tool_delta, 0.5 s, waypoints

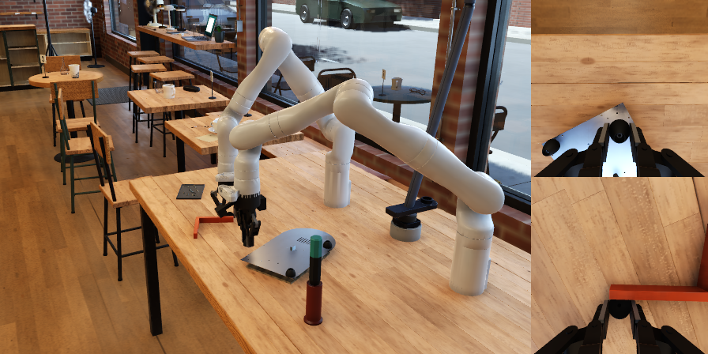R -126 784 1760, 0 100 0, -100 0 -8, 27. L -51 716 1423, 0 100 0, -44 0 90, 27. Camera 1576, 0 35 94, 100 0 0

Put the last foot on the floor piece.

R500500500500500500473 L500500503500500500473
